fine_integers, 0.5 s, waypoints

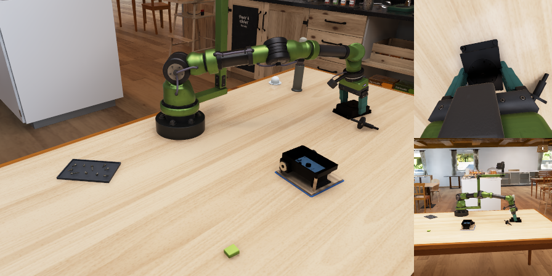R 324 573 26, 5 25 -97, 97 -23 0, 75. Camera 875 -647 553, -66 58 -48, 66 75 0
32397,57312,2551,-23184,-18416,-3002,7504

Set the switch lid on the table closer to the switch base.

32360,57123,3355,-23235,-18453,-2962,6502
